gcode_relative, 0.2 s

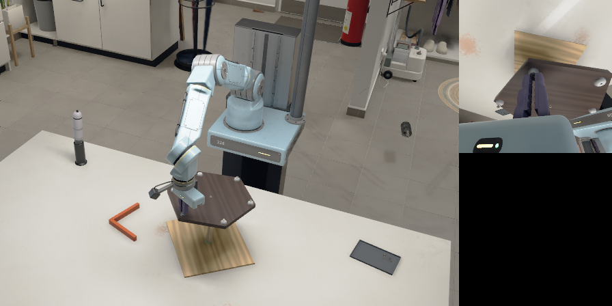R 712 37 222, 0 0 -100, -46 -89 0, 6. Base. Camera 1850 564 1266, -79 -27 -56, -36 93 6

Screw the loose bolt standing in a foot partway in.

G91 G1 X3.6 Y-0.5 Z0.0 A0.0 B0.0 C0.0 S0.2
